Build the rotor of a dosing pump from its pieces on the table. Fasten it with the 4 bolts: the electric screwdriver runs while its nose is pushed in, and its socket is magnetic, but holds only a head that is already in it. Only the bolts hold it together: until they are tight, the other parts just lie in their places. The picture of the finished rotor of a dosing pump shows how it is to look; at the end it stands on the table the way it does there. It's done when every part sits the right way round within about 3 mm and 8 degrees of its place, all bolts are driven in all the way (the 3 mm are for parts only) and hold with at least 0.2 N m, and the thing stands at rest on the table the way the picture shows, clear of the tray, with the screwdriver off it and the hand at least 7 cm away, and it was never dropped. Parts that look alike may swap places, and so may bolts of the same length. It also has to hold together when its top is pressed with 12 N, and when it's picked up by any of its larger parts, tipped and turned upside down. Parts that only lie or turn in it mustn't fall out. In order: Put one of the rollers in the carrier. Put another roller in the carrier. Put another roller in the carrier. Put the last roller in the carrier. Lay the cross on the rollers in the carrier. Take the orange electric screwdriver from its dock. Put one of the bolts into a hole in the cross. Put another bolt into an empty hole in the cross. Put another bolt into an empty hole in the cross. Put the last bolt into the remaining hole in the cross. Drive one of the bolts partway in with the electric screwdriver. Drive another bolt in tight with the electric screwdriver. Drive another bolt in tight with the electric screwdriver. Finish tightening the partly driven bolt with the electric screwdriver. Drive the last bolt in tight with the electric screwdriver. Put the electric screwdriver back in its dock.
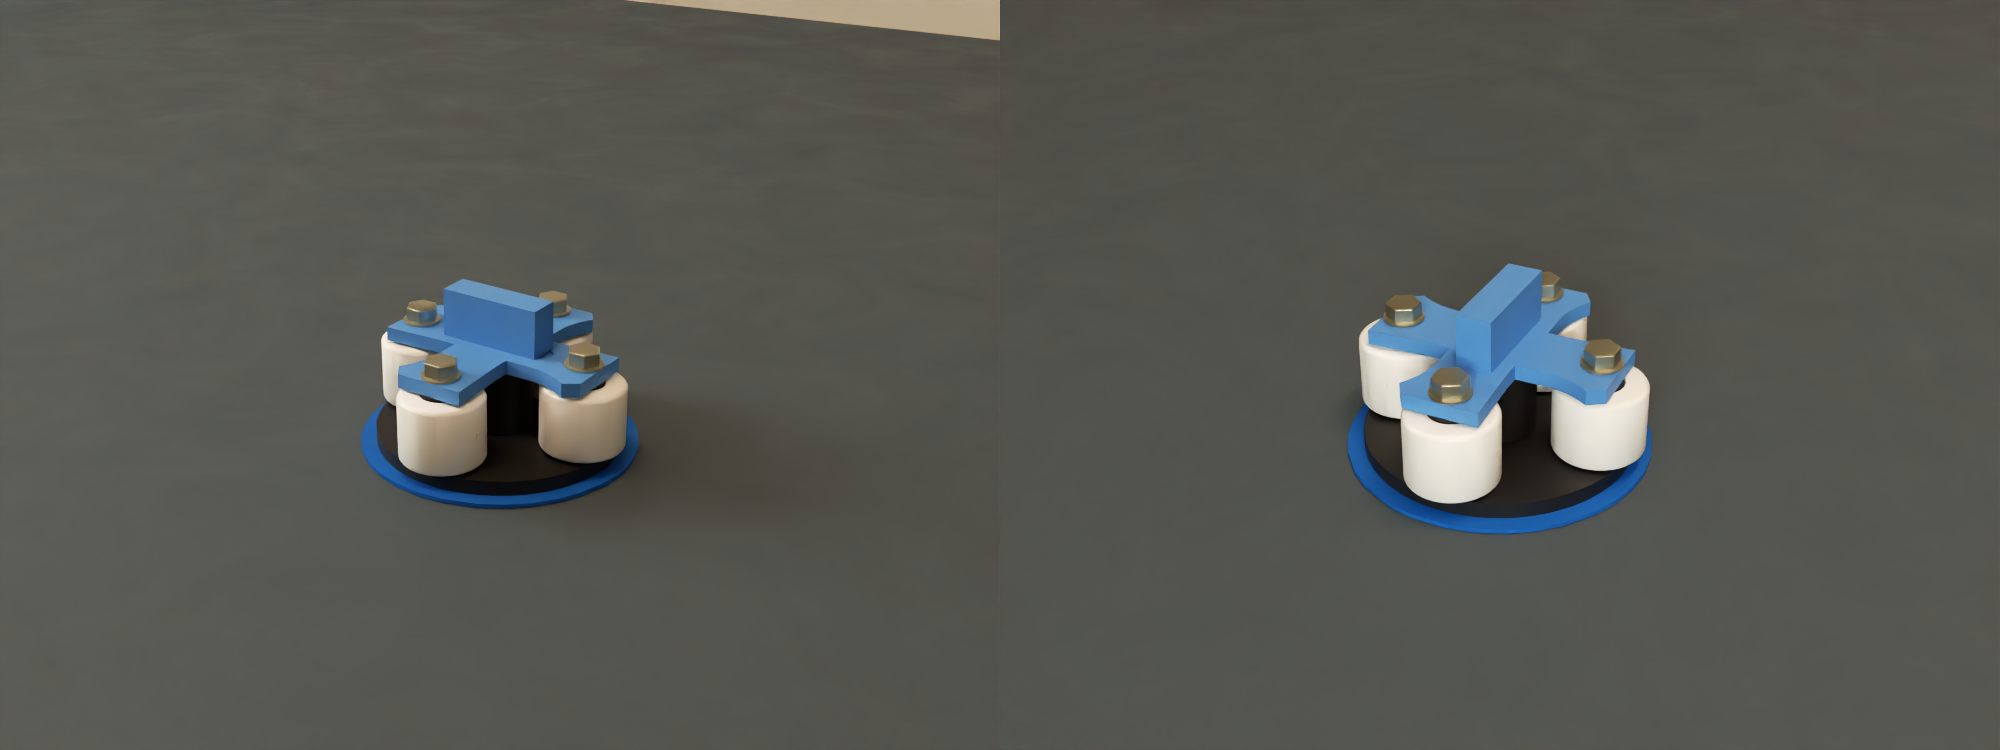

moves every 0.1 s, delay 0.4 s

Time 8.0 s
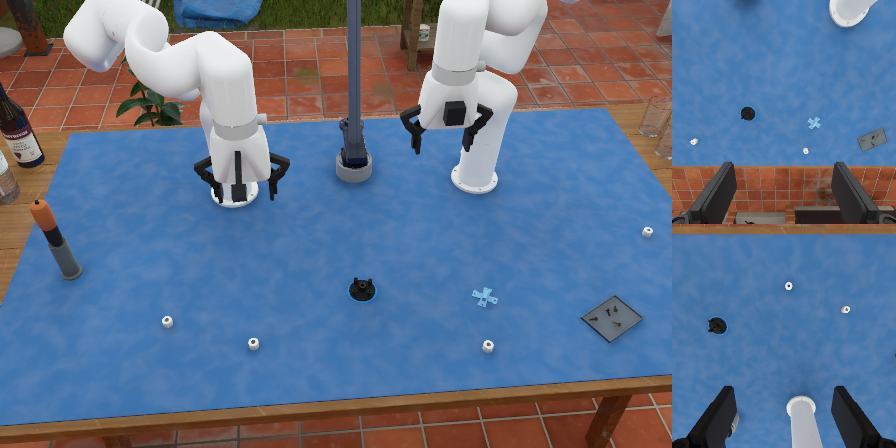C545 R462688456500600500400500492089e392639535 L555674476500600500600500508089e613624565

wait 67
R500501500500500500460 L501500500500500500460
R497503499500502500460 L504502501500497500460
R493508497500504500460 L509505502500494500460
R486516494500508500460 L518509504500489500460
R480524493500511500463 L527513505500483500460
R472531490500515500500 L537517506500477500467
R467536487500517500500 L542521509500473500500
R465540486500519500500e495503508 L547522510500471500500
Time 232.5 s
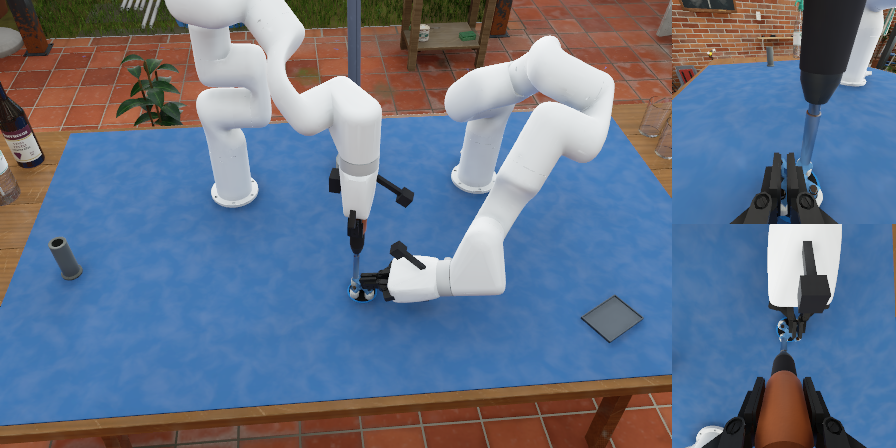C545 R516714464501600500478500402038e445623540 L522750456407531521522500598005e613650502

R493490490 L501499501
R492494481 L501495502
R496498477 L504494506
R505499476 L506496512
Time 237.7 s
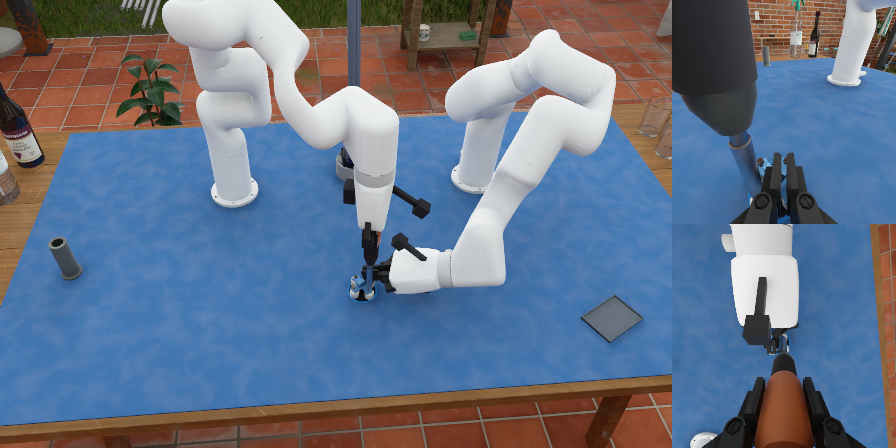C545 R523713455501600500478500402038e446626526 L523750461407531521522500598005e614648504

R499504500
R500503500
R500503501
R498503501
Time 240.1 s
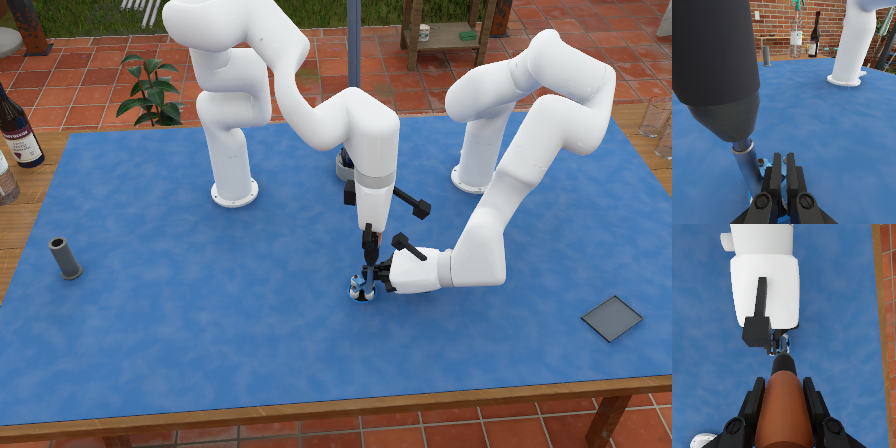C545 R523714455501600500478500402038e447626526 L523750461407531521522500598005e614647504

hold
hold
hold
hold
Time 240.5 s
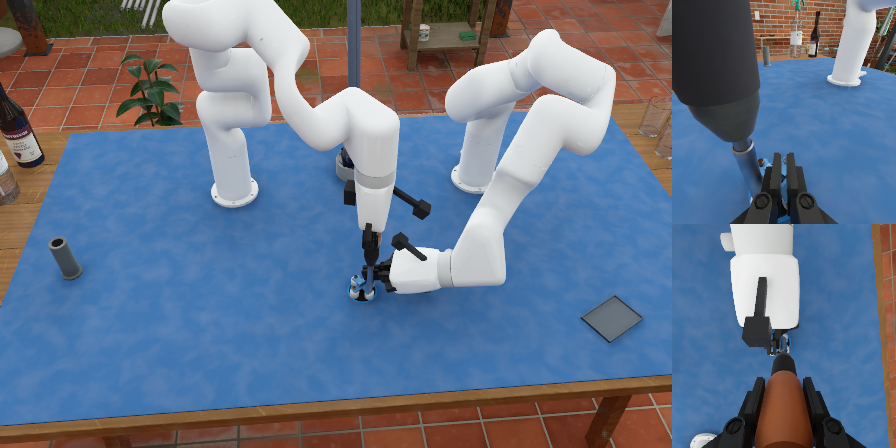C545 R523714455501600500478500402038e447626526 L523750461407531521522500598005e614647504

hold
hold
R500501500
R500504500
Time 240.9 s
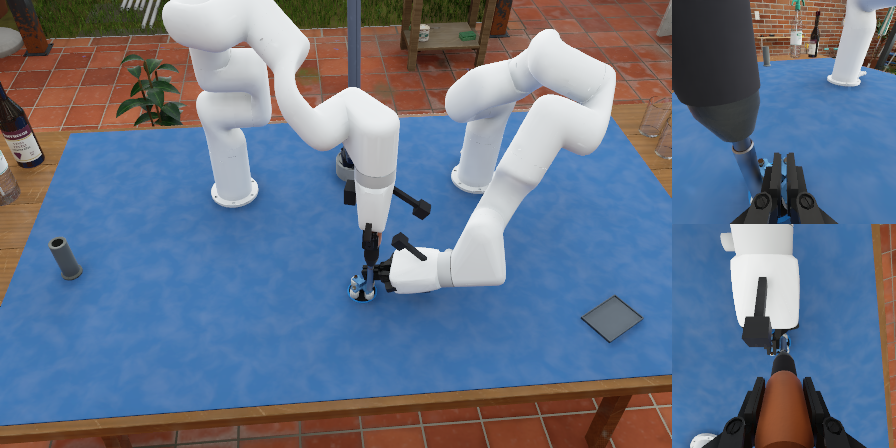C545 R523714455501600500478500402038e447626526 L523750461407531521522500598005e614647504

R500506500
R500508500
R500508500
hold
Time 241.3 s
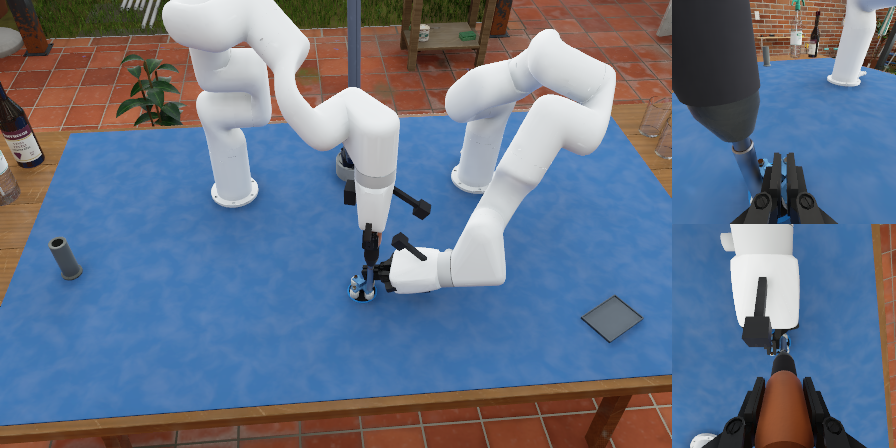C545 R523714455501600500478500402038e447626525 L523750461407531521522500598005e614647504

hold
hold
hold
hold
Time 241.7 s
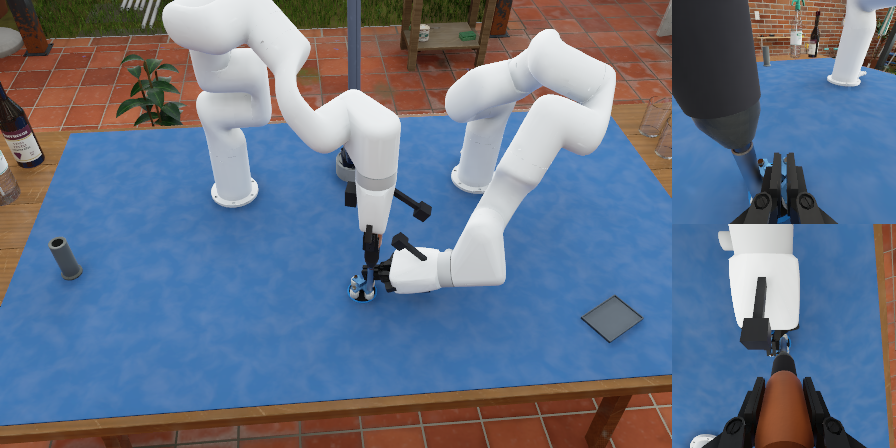C545 R524715455501600500478501402038e447626525 L523750461407531521522500598005e614647504

hold
hold
R499506500
hold
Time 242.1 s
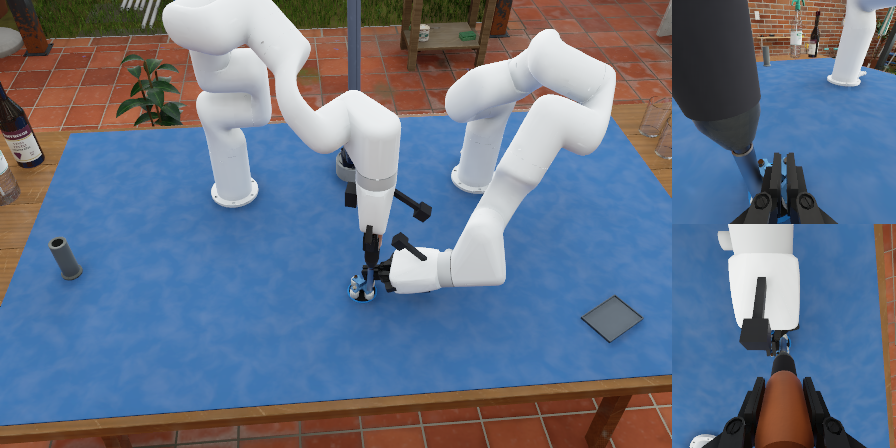C545 R524715455501600500478500402038e447626524 L523750461407531521522500598005e614647504

hold
hold
hold
R499506501
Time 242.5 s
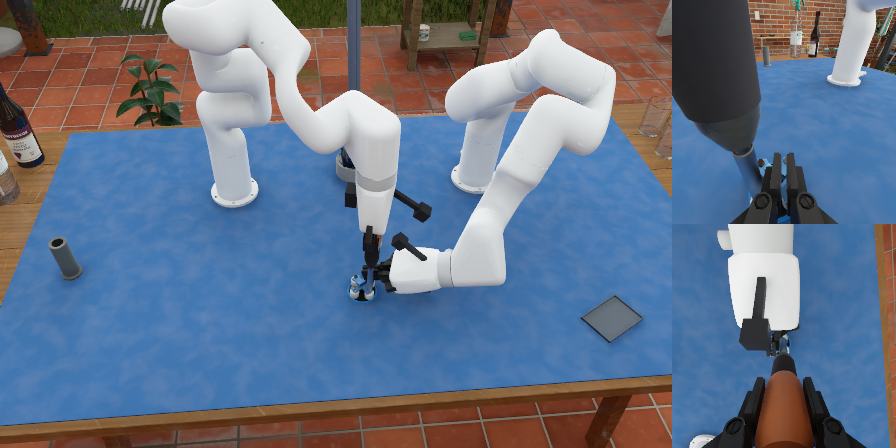C545 R524715455501600500478501402038e447626524 L523750461407531521522500598005e614647504

hold
hold
R499506500
R500506500
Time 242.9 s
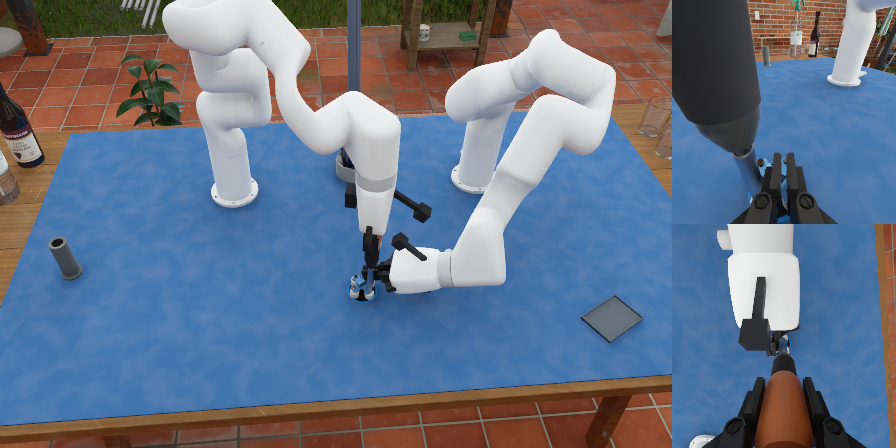C545 R524715455501600500478501402038e447626524 L523750461407531521522500598005e614647504

hold
hold
R499506500
hold
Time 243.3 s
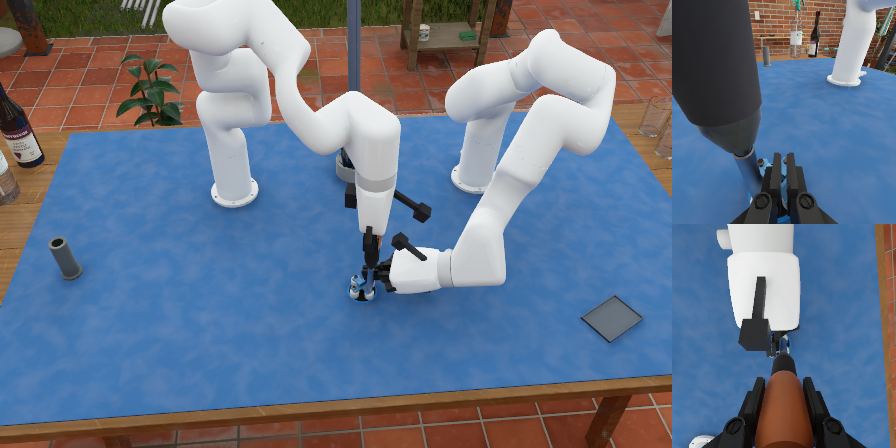C545 R524716455501600500478501402038e447626524 L523750461407531521522500598005e614647504

L500501501
L500502501
hold
hold
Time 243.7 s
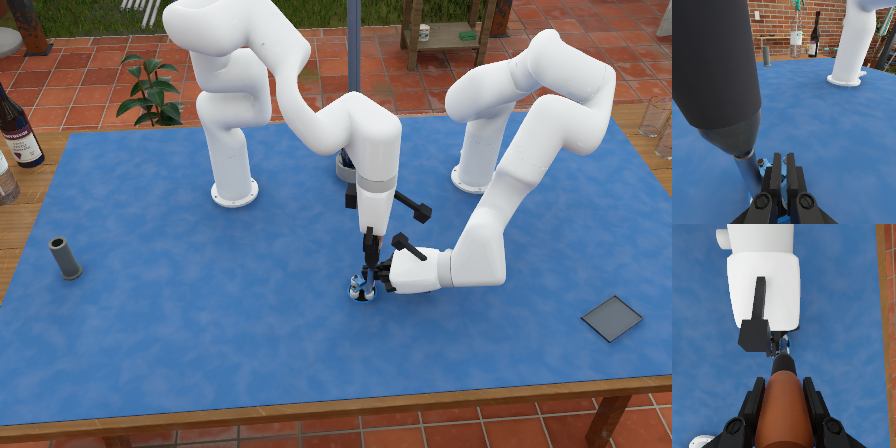C545 R524716455501600500478501402038e447626524 L523750461407531521522500598005e614647504

hold
hold
hold
hold
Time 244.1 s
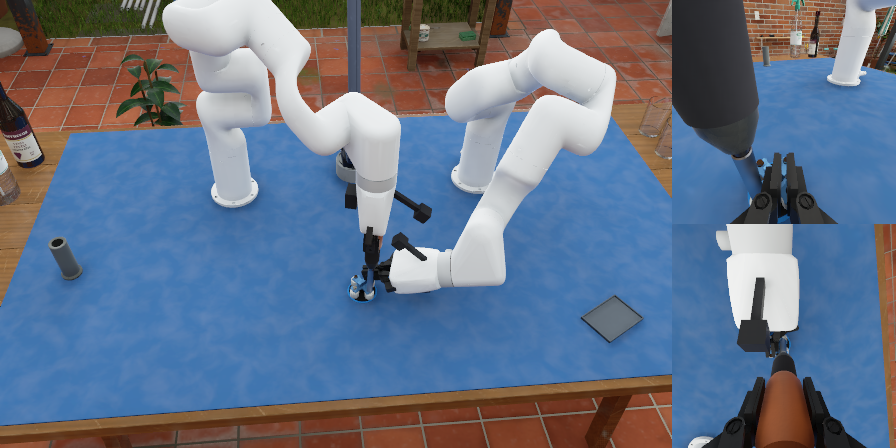C545 R524716455501600500478500402038e447626524 L523750462407531521522500598005e614648504

hold
R499504500 L500502500
R499502500
R498500500 L500503500
R498499501
R499499501
R500498500
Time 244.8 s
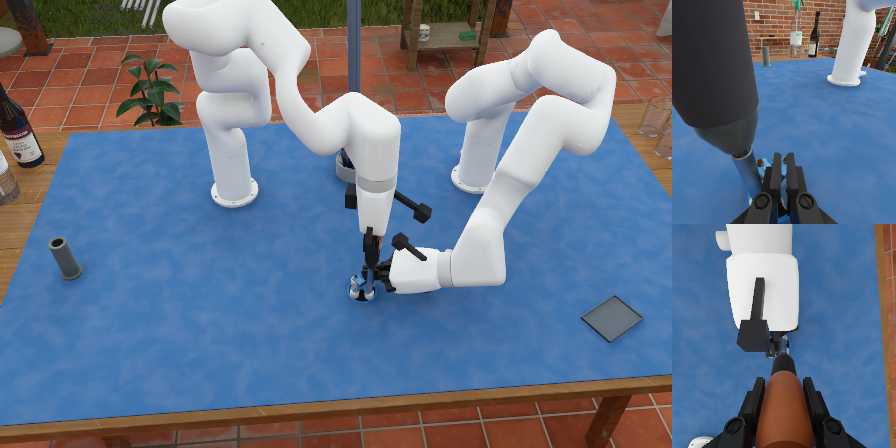C545 R524716455501600500478500402038e447626524 L523750462407531521522500598005e614648504

R500495500
R499490500 L500504500
R498485500
R495484498 L500503500
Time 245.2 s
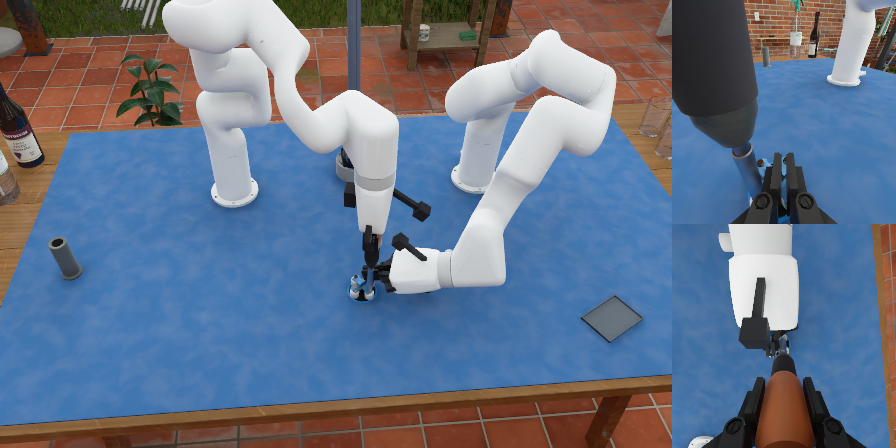C545 R524715455502600499478500402038e447626525 L523750462407531521522500598004e614648504

R486490496 L500499500
R478494494 L501497501
R480498496 L505496501
R486499498 L507497502
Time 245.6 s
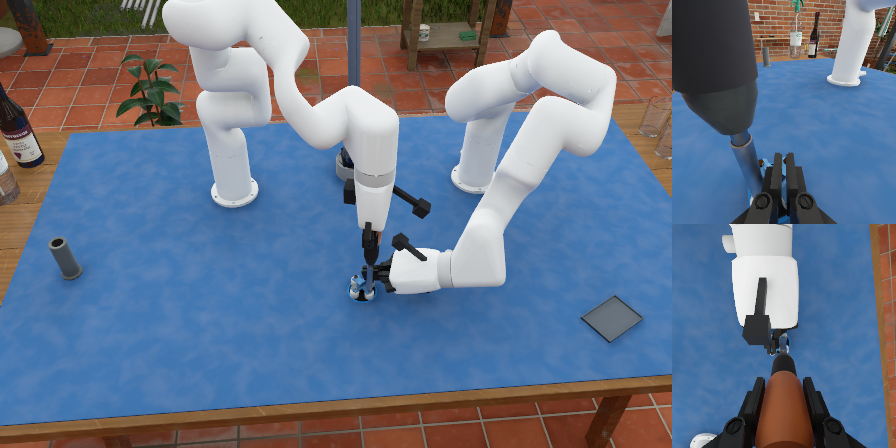C545 R523711455502600500478500402038e446626527 L523750461407530521522500598004e614648504

R494499500 L506499501
hold
hold
hold
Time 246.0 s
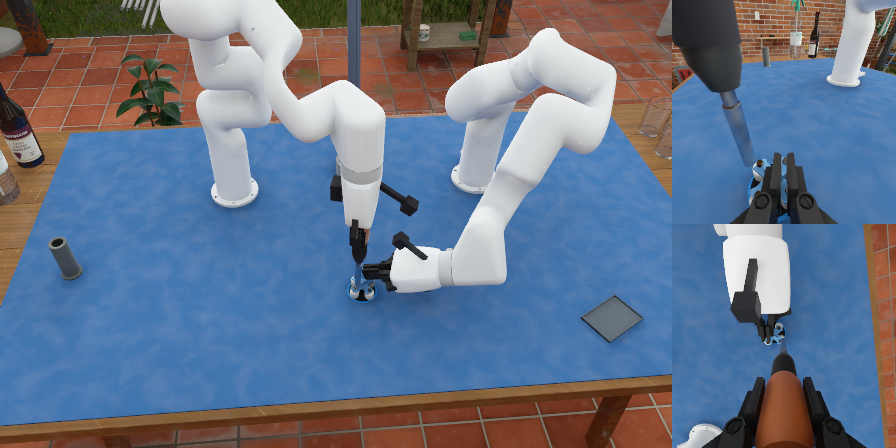C545 R516710453502600500478500402038e445624531 L525749462407531521522500598005e615646505

hold
hold
hold
hold
hold
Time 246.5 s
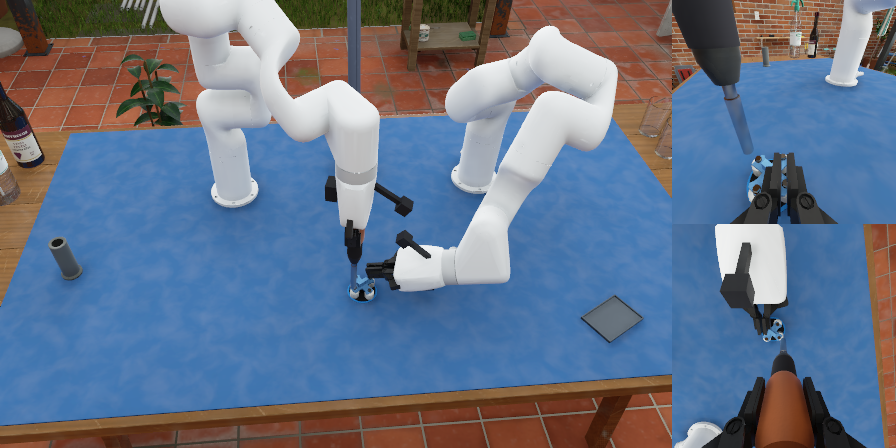C545 R515710453501600500478500402038e445624532 L526749462407531521522500598005e615646506

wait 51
R500499501 L498500499
R501500504 L493501499
R502502507 L492502499
R503505507 L495502500
R502505505 L500503499
R501504502
R501503500 L500502501
R500503499
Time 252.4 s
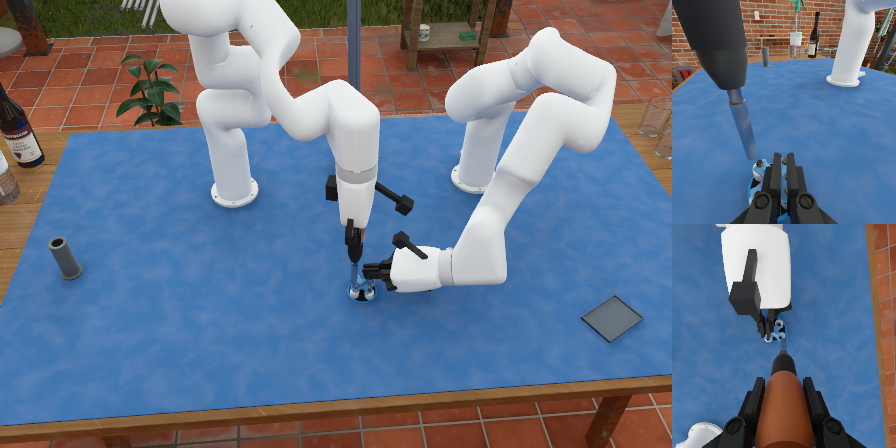C545 R515710455501600500478500402038e445624533 L523750462407531521522500598005e614647504

R500503499
R500502499
R500504500
R500503500
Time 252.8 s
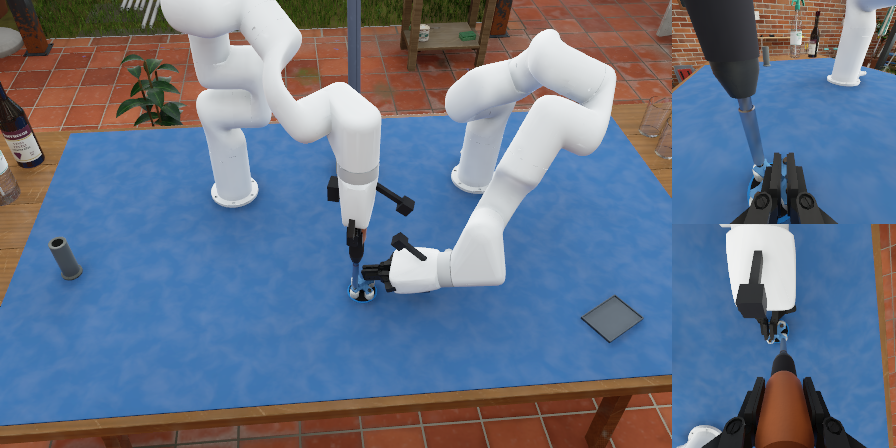C545 R516713455501600500478500402038e445624532 L523750462407531521522500598005e614648504

R501503500
L500501500
hold
R501503501
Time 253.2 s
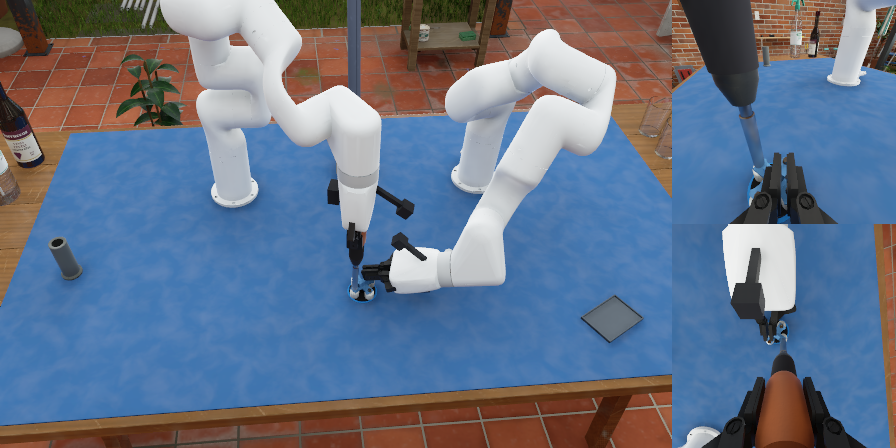C545 R516714455501600500478500402038e445624532 L523750462407531521522500598005e614648504

R500503501
R499503502
R498503501
R499503499
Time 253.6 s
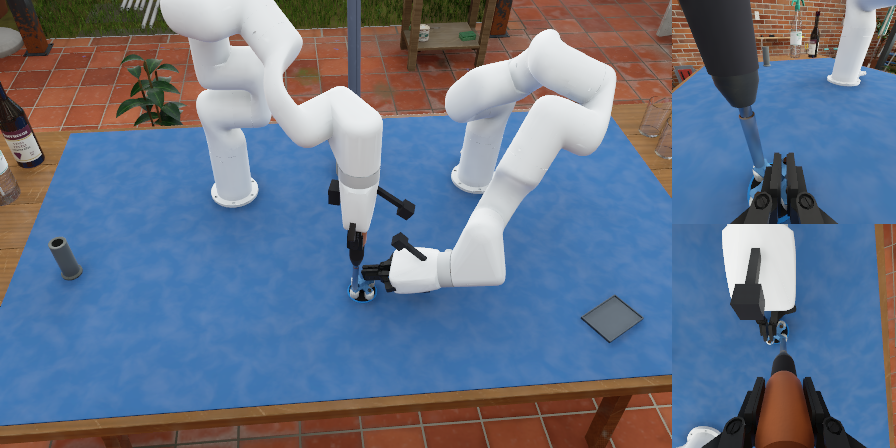C545 R516714455501600500478500402038e445625531 L523750462407531521522500598005e614648504

hold
R500502500
hold
R500500501
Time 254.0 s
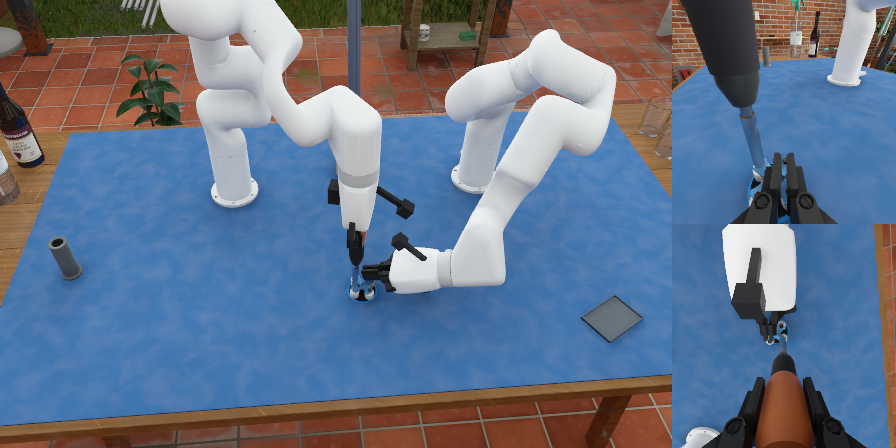C545 R516714455501600500478500402038e445624532 L523750462407531521522500598005e614648504

hold
R499499500
hold
R500500499
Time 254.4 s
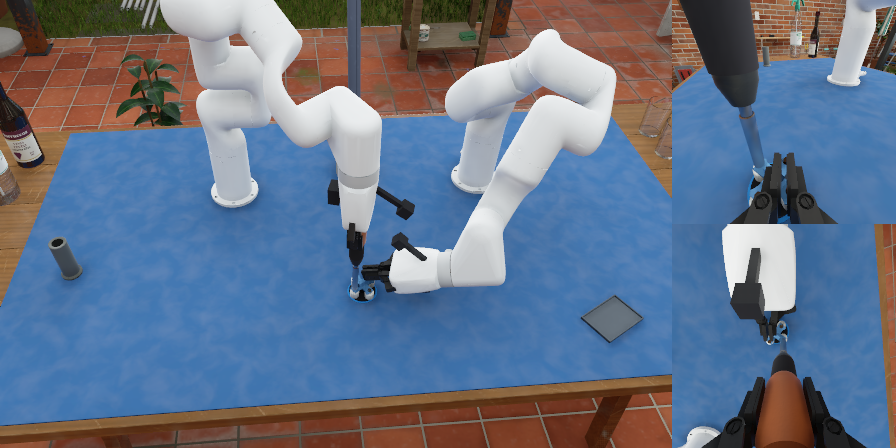C545 R516714455501600500478500402038e445624532 L523750462407531521522500598005e614648504

hold
hold
hold
hold
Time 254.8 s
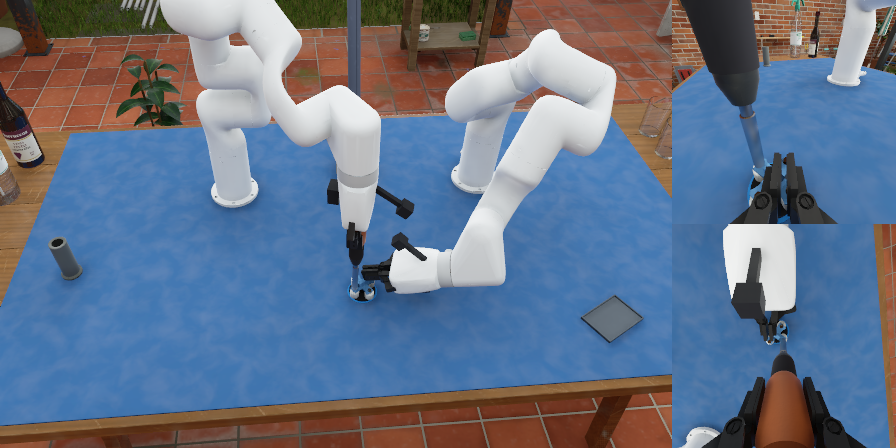C545 R515714455501600500478500402038e445624532 L523750462407531521522500598005e614648504

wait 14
R500502500
R500504500
R500506499
R500507499
R500507500
R500506500
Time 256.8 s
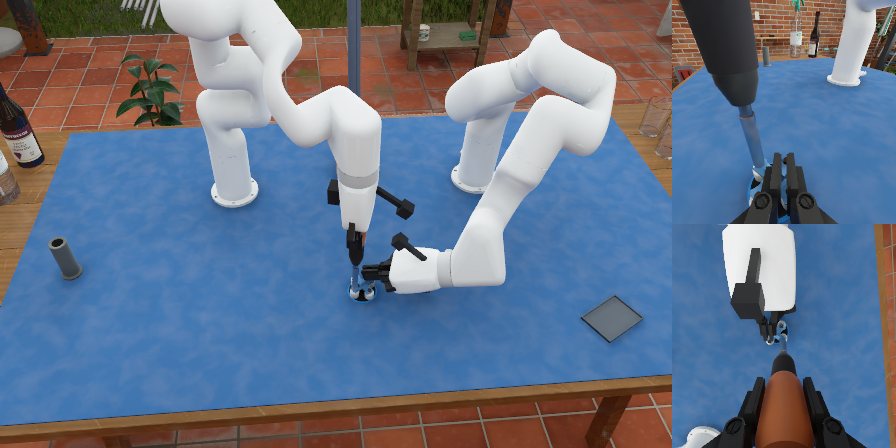C545 R516714455501600500478501402038e445625531 L523750462407531521522500598005e614648504

hold
hold
hold
R498505500
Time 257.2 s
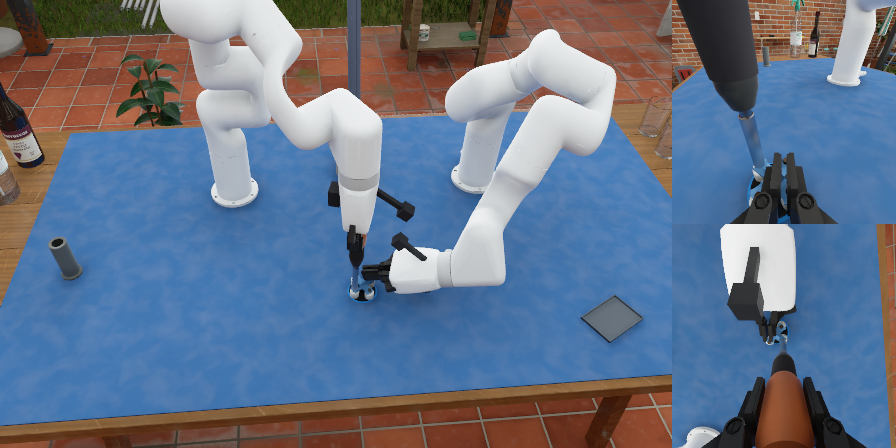C545 R516715455501600501478501402038e445625530 L523750462407531521522500598005e614648504

hold
R499506500
hold
hold
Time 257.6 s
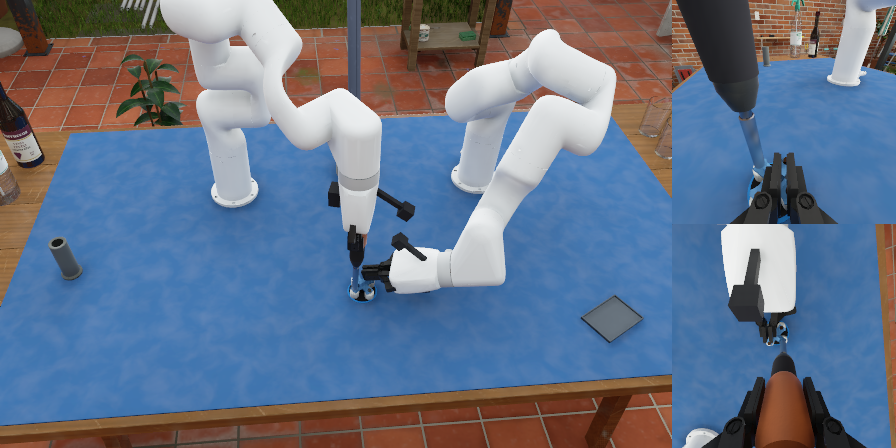C545 R516715455502600501478501402038e445625531 L523750462407531521522500598005e614648504

R498505501
hold
hold
hold
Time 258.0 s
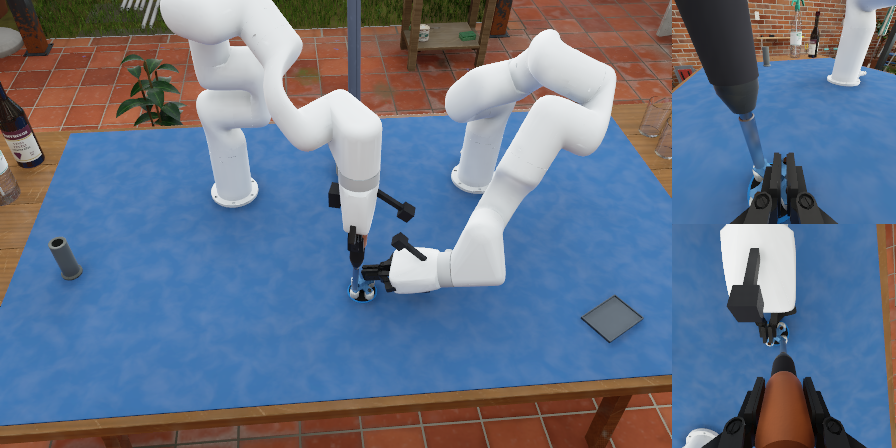C545 R516715455502600501478501402038e445625530 L523750462407531521522500598005e614648504

R498505500
hold
R499506500
hold
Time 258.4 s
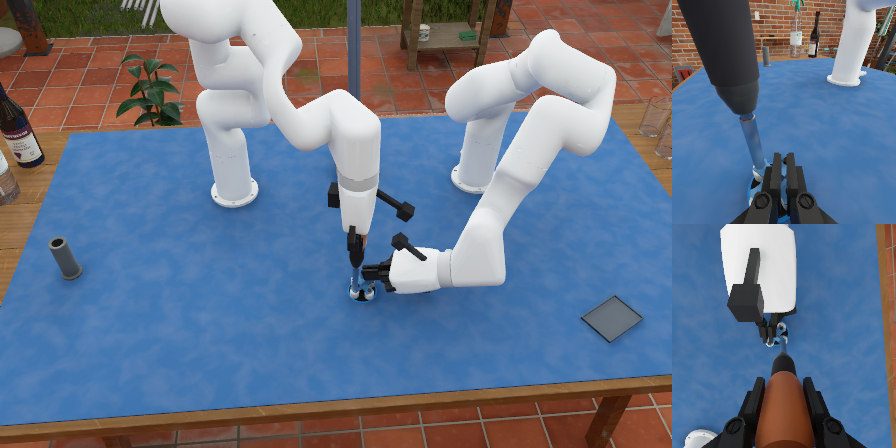C545 R516715455502600500478501402038e445625531 L523750462407531521522500598005e614648504

hold
R498505501
R498505501
R498506501
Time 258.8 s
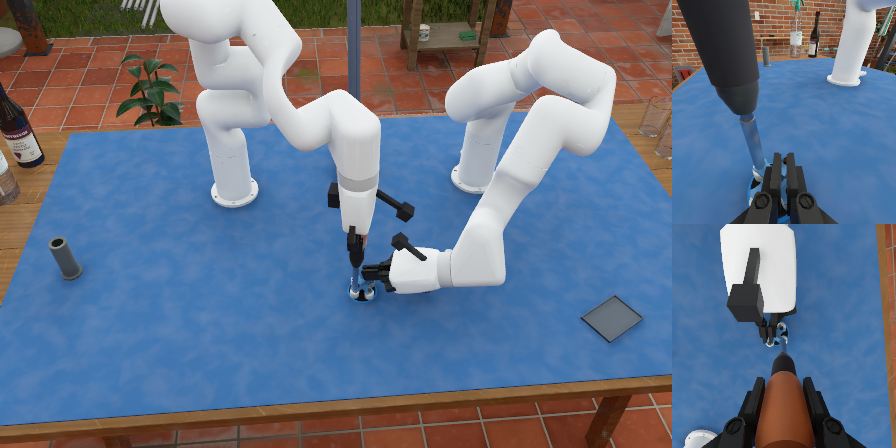C545 R516716455502600501478501402038e445625530 L523750462407531521522500598005e614648504

hold
hold
hold
hold
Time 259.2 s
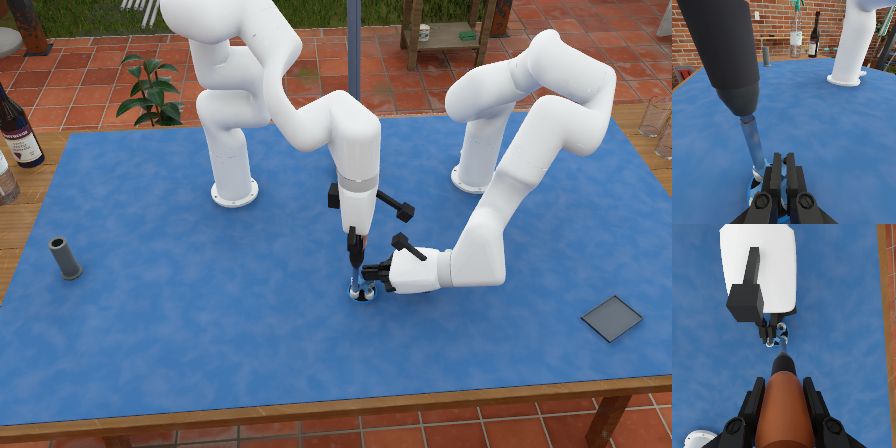C545 R516716455502600500478501402038e445625531 L523750462407531521522500598005e614648504

hold
hold
hold
hold
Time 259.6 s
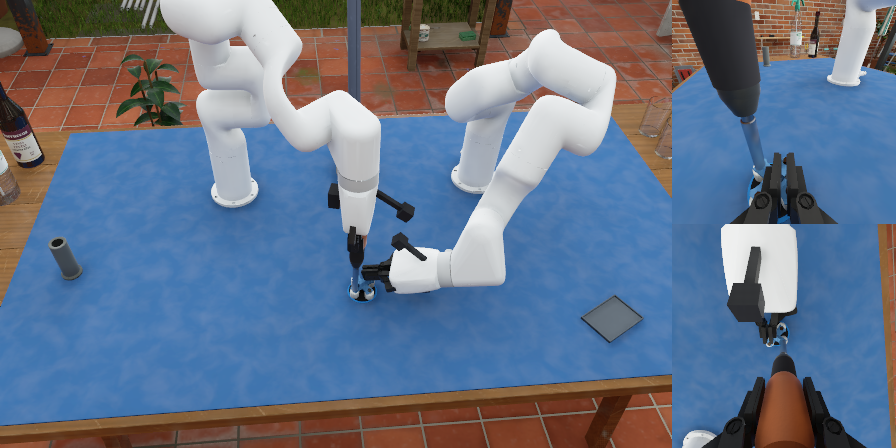C545 R516716455502600500479501402038e445625531 L523750462407531521522500598005e614648504

hold
R498503500
R498502500 L500502500
R498500500 L500503500
R498500500
R499499500
R499498500
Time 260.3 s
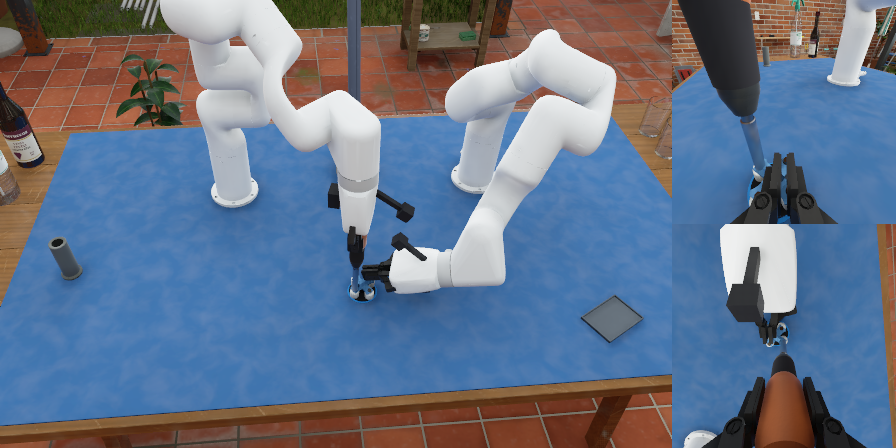C545 R516716455502600500478501402038e445625531 L523750462407531521522500598005e614648504

R499495499
R499491499
R499487499
R500486502 L500502500
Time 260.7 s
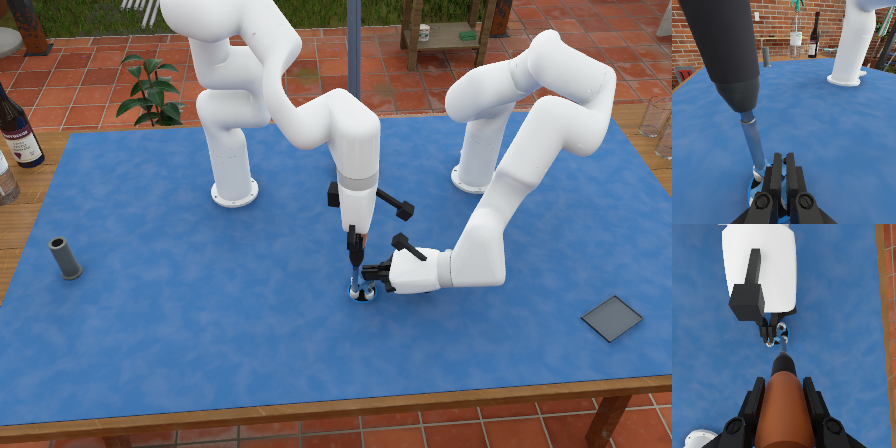C545 R516715455502600500478501402038e445624531 L523750462407531521522500598004e614648504

R501491511 L501498499
R503494516499500499500 L501495497
R502499520 L501495489
R501501519499500500500 L501497483
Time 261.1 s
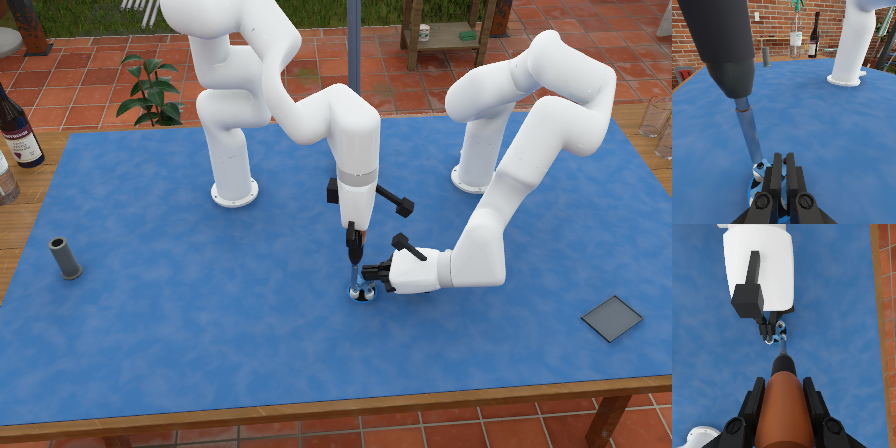C545 R515712455501600500478500402038e445624533 L523750462407531521522500598005e614648504

R501503513 L501500482
R501505506 L500501487
R500504501 L499501494
hold
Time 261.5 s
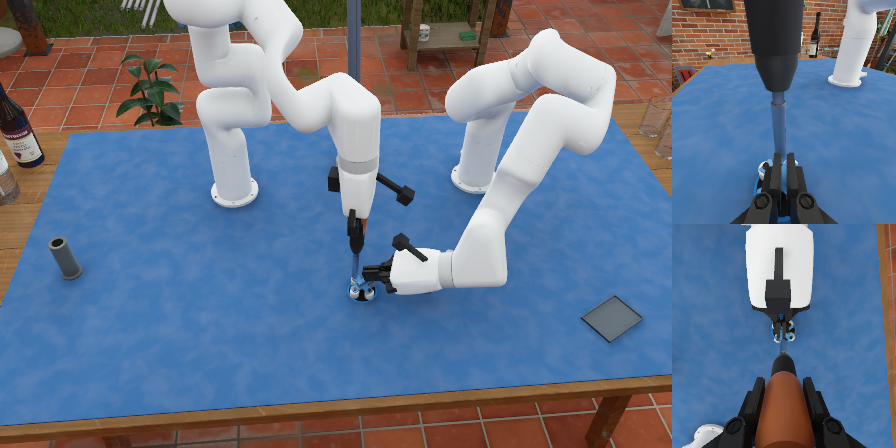C545 R516711462502600499478499402038e445623540 L524749458407531521522500598005e614648504

hold
hold
hold
hold
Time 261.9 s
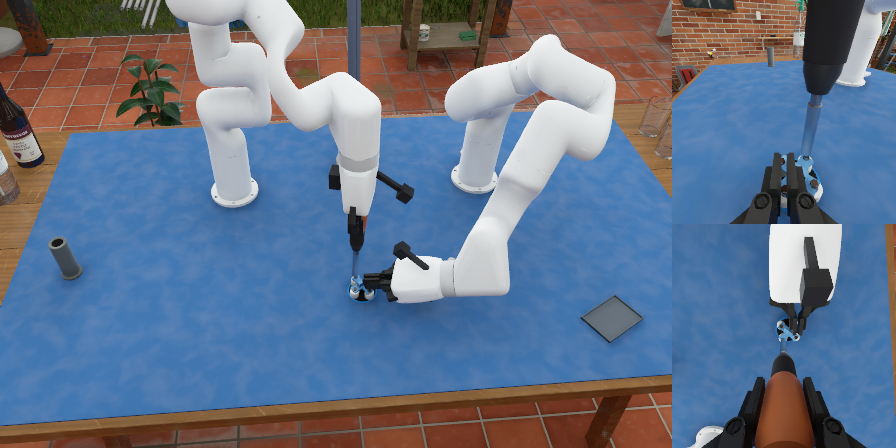C545 R516712464502600499478499402038e445623541 L524749454407531521522500598005e614650502

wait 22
R501501500 L497500502
R502502500 L494501504
R501504500 L494502505
R501503500 L498503502
R500504501 L501503500
R499506501
R499507499 L500501500
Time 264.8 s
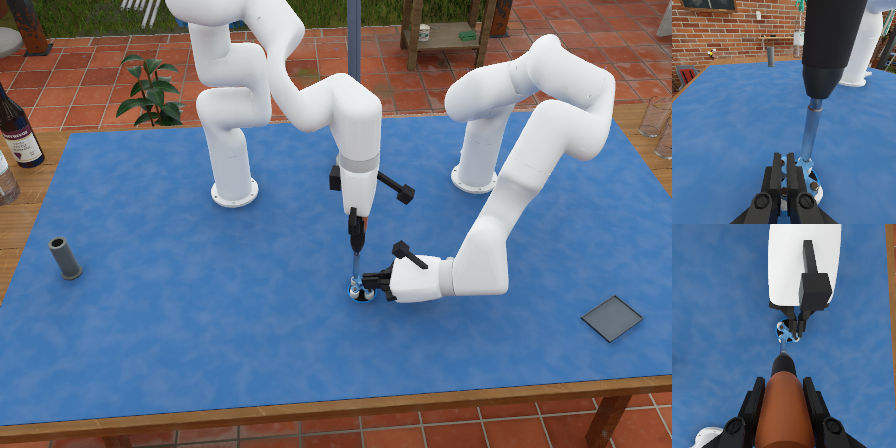C545 R517713464502600499478499402038e445623540 L522749455407531521522500598005e613650502

R500508498
R501508500
R501508503
R498509504
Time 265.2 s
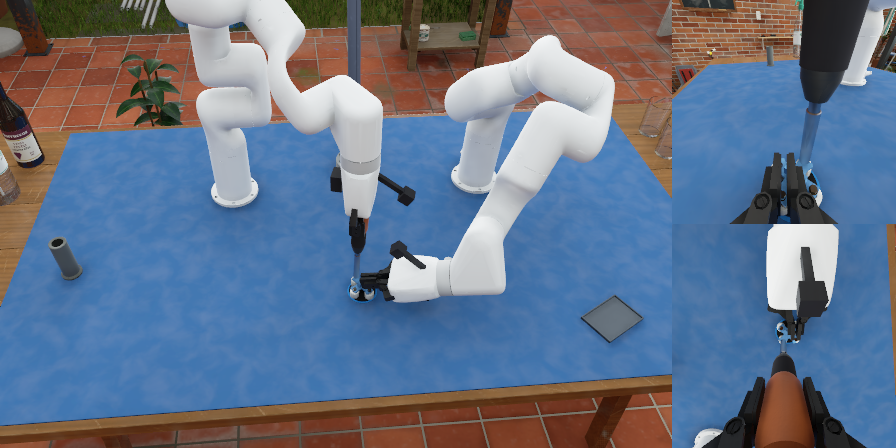C545 R517714464502600498478499402038e445623540 L522750456407531521522500598005e614650502

R495509503
R496505501
R498506500
hold
